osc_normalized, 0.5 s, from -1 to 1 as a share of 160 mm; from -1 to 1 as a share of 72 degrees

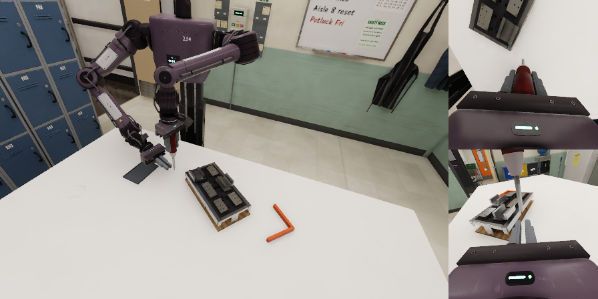R 469 9 104, 49 84 -21, 86 -51 -3, 8. L 488 45 238, 0 0 -100, 88 -47 0, 33. Base. Camera 1137 272 753, -79 -2 -61, -9 99 9

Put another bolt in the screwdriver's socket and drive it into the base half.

[-0.253, -0.299, -0.166, -0.267, 0.375, -0.110, 0.84, 0.130, 0.489, 0.013, -0.001, -0.004, -0.203, 0.57, 0.000, 0.000, 0.000]
